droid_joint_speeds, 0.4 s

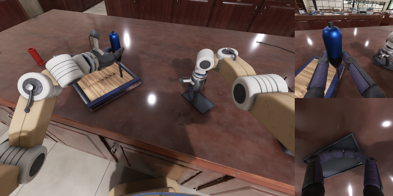R joints 64 11 -3 26 -74 -82 73, 522 -305 -4, 0 0 -100, 99 -12 0, 0, tips 0 -9 125, 0 6 126. L joints 42 6 -22 100 -40 -44 137, 585 20 264, 76 -61 -23, -61 -79 6, 13, tips 0 -9 150, 0 -39 157. Torso joints 434. Base. Head -8 50. Camera 103 -10 538, 63 -9 -77, -14 -99 0

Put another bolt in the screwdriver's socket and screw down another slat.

[0.00, 0.00, 0.00, -0.01, 0.01, 0.00, -0.01, 1.00, 0.000, 0.005, -0.004, 0.000, -0.006, -0.005, 0.00, 0.00, 0.00, 0.00, 0.00, 0.00, 0.00, 1.00, 0.000, 0.000, 0.000, 0.000, 0.000, 0.000, 0.000, 0.000, 0.000, 0.000, 0.00, 0.00]
